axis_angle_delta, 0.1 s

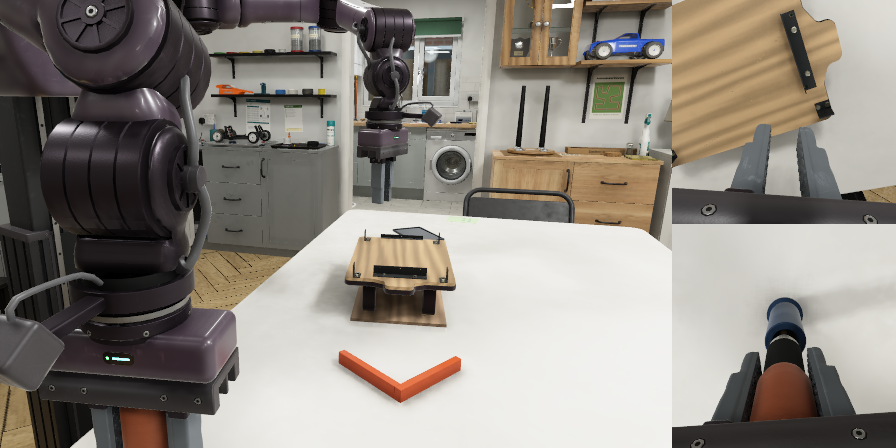R 611 -325 144, 0 -1 -100, -91 -42 0, 34. L 467 290 227, -1 0 -100, -1 -100 0, 20. Base. Camera 860 -492 395, -52 82 -25, 85 53 1

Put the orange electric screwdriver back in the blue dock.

right position: 0.0 0.0 -0.7; rotation: -0.49 -0.60 -0.63 0.1; gripper: 0.0
left position: 0.0 0.0 0.0
base: 0.0 0.0 0.0
